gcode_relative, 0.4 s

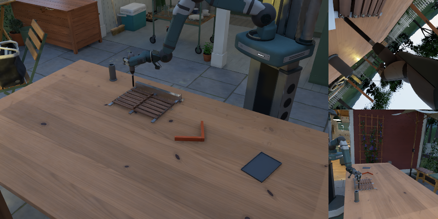R 616 -440 179, 30 -95 -6, 95 30 -7, 0, tips 35 64 102, 20 38 67, 5 36 69. Base. Camera 1239 1015 880, -43 -71 -55, -85 52 -1

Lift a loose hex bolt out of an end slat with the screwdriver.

G4 P0
